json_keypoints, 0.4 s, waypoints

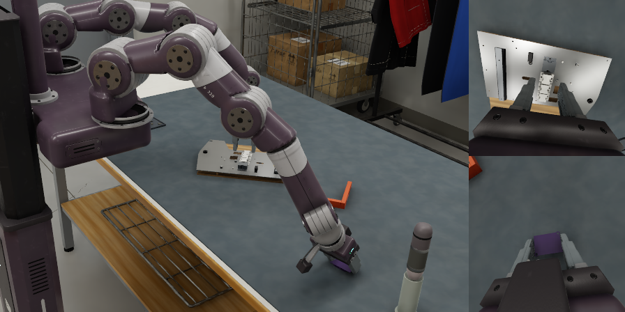R 456 -511 18, 57 11 -81, 19 -98 0, 54. L 560 25 76, 0 0 -100, -70 71 0, 46. Base. Camera -418 -1230 845, 53 71 -45, 81 -59 2
{"right": {"points": [386.9, -524.0, 115.4, 448.4, -474.1, 17.9, 462.7, -547.2, 17.9]}, "left": {"points": [560.3, 24.3, 195.9, 536.7, 48.4, 76.0, 583.2, 1.0, 75.7]}, "base": [0.0, 0.0, 0.000]}

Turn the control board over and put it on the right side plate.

{"right": {"points": [390.8, -514.7, 176.0, 447.3, -468.3, 74.3, 465.0, -537.6, 77.7]}, "left": {"points": [560.7, 24.1, 195.7, 537.0, 48.1, 75.8, 583.5, 0.8, 75.5]}, "base": [0.0, 0.1, 0.000]}
